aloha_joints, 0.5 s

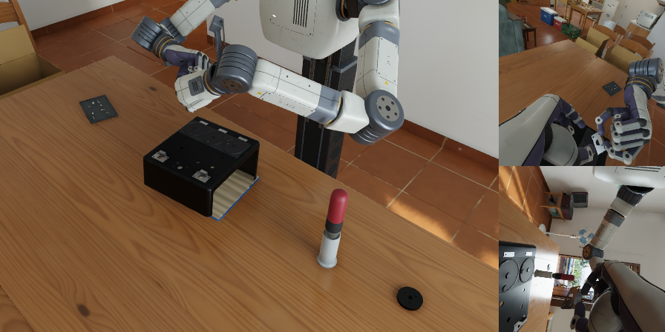R joints 39 34 -36 111 105 -63 -107, 480 -3 1038, 48 71 -51, -74 64 19, 5, tips 18 32 106, 18 60 107, 6 45 63, -10 43 56, -22 42 51. L joints 62 32 -47 93 100 -78 32, 513 28 1076, -59 -49 -64, -75 63 20, 17, tips 15 -24 124, 15 -69 126, 6 -44 74, -10 -40 66, -21 -39 59. Torso joints 707. Base. Camera 1075 708 1611, -55 -51 -66, -68 74 0
[1.081, 0.563, -0.821, 1.618, 1.740, -1.359, 0.553, 0.18, 0.015, -0.024, 0.124, 0.015, -0.069, 0.126, 0.006, -0.044, 0.074, -0.010, -0.040, 0.066, -0.021, -0.039, 0.059, 0.674, 0.593, -0.623, 1.935, 1.827, -1.102, -1.863, 0.05, 0.018, 0.032, 0.106, 0.018, 0.060, 0.107, 0.006, 0.045, 0.063, -0.010, 0.043, 0.056, -0.022, 0.042, 0.051, 0.707, 0.000, 0.000, 0.000]

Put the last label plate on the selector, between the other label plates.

[1.081, 0.563, -0.821, 1.618, 1.739, -1.358, 0.554, 0.18, 0.015, -0.024, 0.124, 0.015, -0.069, 0.125, 0.006, -0.044, 0.074, -0.010, -0.040, 0.066, -0.021, -0.039, 0.059, 0.681, 0.572, -0.627, 1.926, 1.821, -1.097, -1.877, 0.00, 0.017, 0.037, 0.103, 0.020, 0.053, 0.104, 0.006, 0.044, 0.063, -0.010, 0.043, 0.056, -0.021, 0.041, 0.051, 0.706, 0.000, 0.000, 0.000]
